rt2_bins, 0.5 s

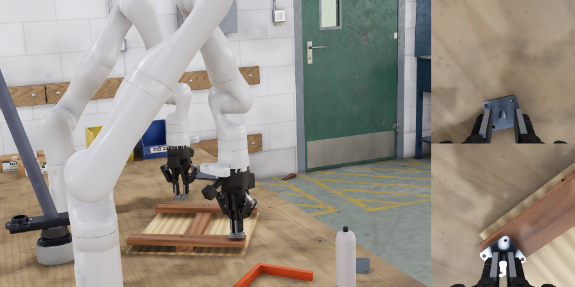R 421 -171 74, 0 0 -100, -38 93 0, 7. L 425 340 33, 0 0 -100, 76 -64 -1, 22. Camera -75 -1509 584, 31 93 -21, 94 -33 -5

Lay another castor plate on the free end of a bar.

0 128 128 122 128 128 128 255 128 128 126 128 128 129 254
